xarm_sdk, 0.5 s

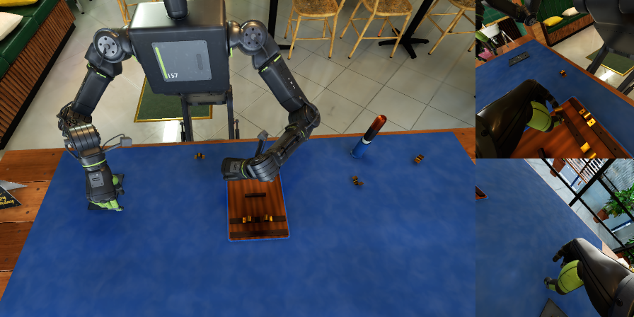R 464 -220 132, 0 0 -100, 98 18 0, 23, tips 16 20 124, 15 74 126, 7 43 74, -10 40 66, -21 39 59. L 338 147 74, -34 8 -94, 22 97 0, 7, tips 15 -31 124, 16 -61 125, 7 -45 65, -10 -42 59, -22 -41 53. Base. Camera 769 155 824, -53 0 -85, 4 100 -2
right.set_servo_cartesian([463.7, -219.8, 132.2, -179.9, -0.2, 100.1])
right.set_gripper_position(205)
right.move_thumb(15.5, 20.3, 124.4)
right.move_index(15.3, 73.5, 125.6)
right.move_middle(6.6, 43.3, 74.5)
right.move_ring(-9.6, 40.4, 66.2)
right.move_little(-21.4, 39.4, 59.3)
left.set_servo_cartesian([338.2, 147.0, 73.8, 179.9, -20.2, 167.1])
left.set_gripper_position(62)
left.move_thumb(15.5, -30.6, 124.2)
left.move_index(15.9, -60.7, 125.1)
left.move_middle(6.8, -44.5, 65.3)
left.move_ring(-10.4, -41.6, 58.6)
left.move_little(-21.7, -41.2, 53.0)
base.move(0.0, 0.0, 0.0)

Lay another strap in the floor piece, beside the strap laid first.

right.set_servo_cartesian([463.6, -219.7, 132.3, -179.9, -0.2, 100.1])
right.set_gripper_position(203)
right.move_thumb(15.6, 20.4, 124.4)
right.move_middle(6.6, 43.3, 74.6)
right.move_ring(-9.6, 40.4, 66.4)
right.move_little(-20.8, 39.4, 58.5)
left.set_servo_cartesian([333.7, 180.6, 46.0, 178.5, -38.1, 180.6])
left.set_gripper_position(0)
left.move_thumb(16.3, -37.1, 122.5)
left.move_index(16.5, -55.7, 123.5)
left.move_middle(6.7, -44.5, 65.2)
left.move_ring(-10.6, -41.9, 58.4)
left.move_little(-20.9, -40.3, 53.8)
base.move(-0.1, 0.0, 0.0)
